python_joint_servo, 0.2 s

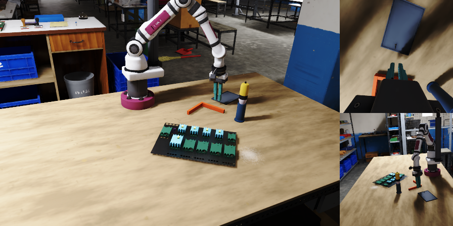R joints -61 39 109 4 33 -82, 173 366 42, -5 12 -99, 83 56 2, 10. Camera 1222 -380 621, -80 37 -47, 41 91 2
arm.servo_j([-1.065, 0.677, 1.907, 0.077, 0.571, -1.439])
arm.gripper.move(0.010)

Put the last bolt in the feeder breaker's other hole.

arm.servo_j([-1.212, 0.759, 1.743, -0.138, 0.721, -1.231])
